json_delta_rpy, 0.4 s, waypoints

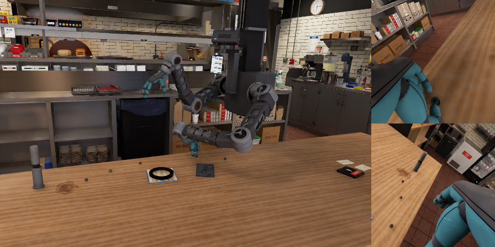R 597 13 373, 0 0 -100, 100 -1 0, 96, tips 15 -12 123, 21 106 124, 4 106 125, -13 107 122. L 358 66 12, -21 16 -97, 70 71 -3, 14, tips 17 -26 106, 17 -68 107, 6 -43 74, -10 -40 66. Base. Camera 1023 1426 623, -38 -88 -27, -92 39 3

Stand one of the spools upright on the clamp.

{"right": {"position": {"x": 0.0, "y": 0.0, "z": 0.1}}, "left": {"position": {"x": 0.4, "y": -0.7, "z": -16.9}, "thumb": {"thumb_x": -0.2, "thumb_y": 0.3, "thumb_z": -0.4}, "middle": {"middle_x": 0.0, "middle_y": -0.1, "middle_z": 0.3}, "ring": {"ring_x": 0.0, "ring_y": -0.1, "ring_z": -0.1}}}
